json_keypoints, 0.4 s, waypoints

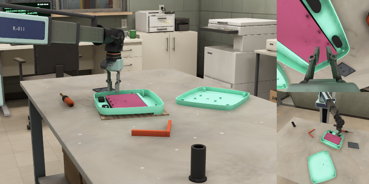R 656 376 79, -1 5 -100, -71 70 5, 22. Base. Camera 56 -1239 473, 40 89 -23, 91 -41 -1
{"arm": {"points": [657.6, 369.3, 199.3, 670.6, 360.9, 78.5, 641.0, 390.1, 80.5]}, "base": [0.0, 0.0, 0.000]}

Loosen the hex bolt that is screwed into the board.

{"arm": {"points": [661.5, 446.9, 193.6, 678.4, 442.5, 73.5, 643.1, 451.9, 73.8]}, "base": [0.0, 0.1, 0.000]}
